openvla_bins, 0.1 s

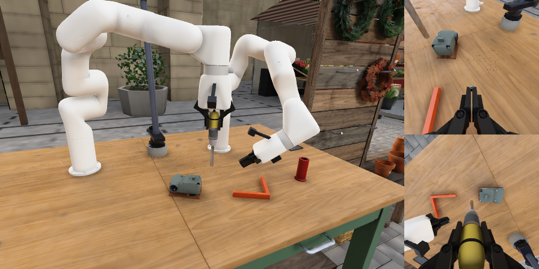R 38 -41 727, -3 94 33, -99 -7 12, 31. L 172 104 866, -80 52 29, 11 -35 93, 2. Camera 480, 3 -94 -33

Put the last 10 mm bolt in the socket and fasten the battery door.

128 128 128 128 128 128 0 117 132 114 129 124 143 0
